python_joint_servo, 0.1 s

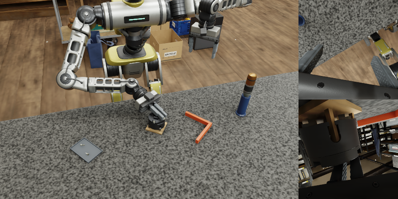R joints 41 29 -85 109 -34 -50 -95, 470 29 75, 85 47 -22, -49 87 0, 8. L joints 127 67 -105 129 -67 96 16, 314 249 268, 0 0 -100, -71 -71 0, 96. Torso joints 369. Base. Camera 1242 -236 842, -74 20 -64, 25 97 1
right.servo_j([0.712, 0.505, -1.485, 1.895, -0.592, -0.880, -1.653])
right.gripper.move(0.008)
left.servo_j([2.208, 1.174, -1.832, 2.252, -1.177, 1.674, 0.283])
left.gripper.move(0.096)
torso.move(0.369)
base.move(0.000, 0.000, 0.000)

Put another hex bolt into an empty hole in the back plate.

right.servo_j([0.636, 0.508, -1.461, 1.853, -0.821, -0.833, -1.518])
right.gripper.move(0.000)
